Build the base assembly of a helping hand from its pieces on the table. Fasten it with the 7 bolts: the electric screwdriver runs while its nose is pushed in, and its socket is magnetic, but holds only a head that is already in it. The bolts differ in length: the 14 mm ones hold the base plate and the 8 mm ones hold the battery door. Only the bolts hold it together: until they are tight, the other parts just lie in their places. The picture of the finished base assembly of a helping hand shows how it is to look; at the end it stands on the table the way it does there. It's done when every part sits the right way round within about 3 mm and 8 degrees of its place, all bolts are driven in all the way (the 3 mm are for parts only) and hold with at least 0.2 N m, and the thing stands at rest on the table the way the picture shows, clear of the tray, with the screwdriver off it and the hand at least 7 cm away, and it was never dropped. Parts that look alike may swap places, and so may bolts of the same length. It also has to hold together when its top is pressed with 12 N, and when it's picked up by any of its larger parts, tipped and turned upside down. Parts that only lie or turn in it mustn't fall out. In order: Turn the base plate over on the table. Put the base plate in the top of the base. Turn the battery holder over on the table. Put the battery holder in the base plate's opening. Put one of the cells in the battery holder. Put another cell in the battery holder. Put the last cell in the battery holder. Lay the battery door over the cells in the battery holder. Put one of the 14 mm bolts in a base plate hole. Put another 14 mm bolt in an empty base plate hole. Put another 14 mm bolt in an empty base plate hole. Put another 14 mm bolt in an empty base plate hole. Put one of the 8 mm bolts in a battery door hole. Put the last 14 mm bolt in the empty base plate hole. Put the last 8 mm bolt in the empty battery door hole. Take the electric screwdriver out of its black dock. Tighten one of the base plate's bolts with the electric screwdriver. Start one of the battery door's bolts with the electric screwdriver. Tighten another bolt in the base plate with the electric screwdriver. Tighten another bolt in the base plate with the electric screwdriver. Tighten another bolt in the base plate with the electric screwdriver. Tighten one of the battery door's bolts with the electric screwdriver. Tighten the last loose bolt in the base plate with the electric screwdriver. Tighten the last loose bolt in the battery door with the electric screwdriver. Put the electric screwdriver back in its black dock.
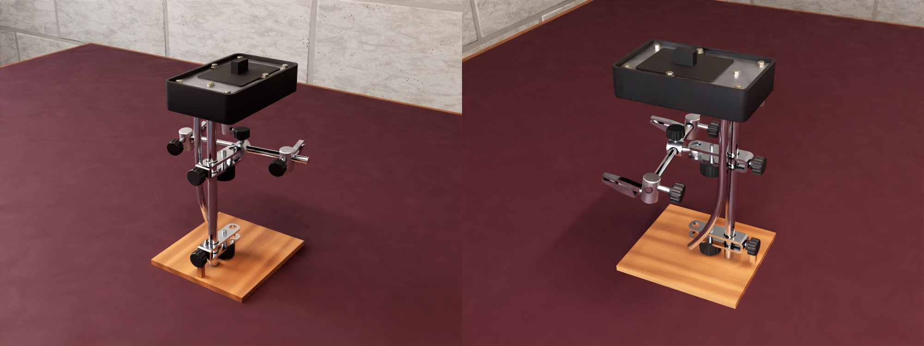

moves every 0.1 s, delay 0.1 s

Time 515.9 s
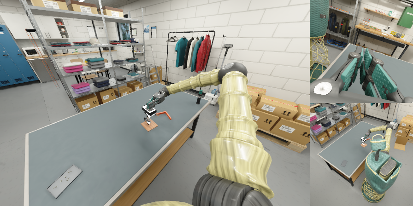C533 R492608412436511424424501565006e596541376 E463532

R531515533494511506500
R521516524496508505500
R508519511498504503500
R500515503
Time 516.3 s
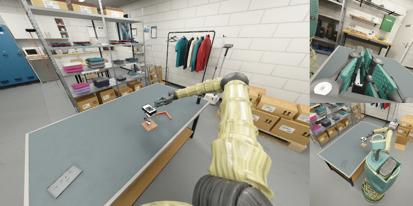C533 R506616427423497436436500577006e601554376 E463532

hold
hold
R497498497
hold
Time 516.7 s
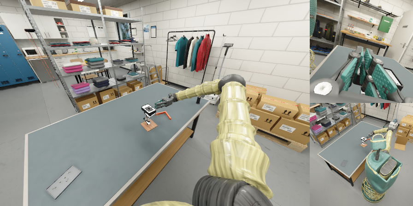C533 R505619426423497436436500577006e600554376 E463532

hold
hold
hold
hold
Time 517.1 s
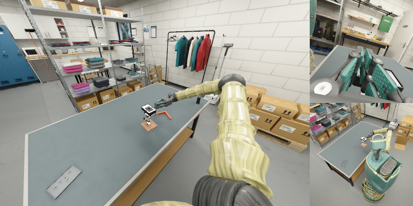C533 R505619426423497436436500577006e600554376 E463532

hold
hold
hold
hold
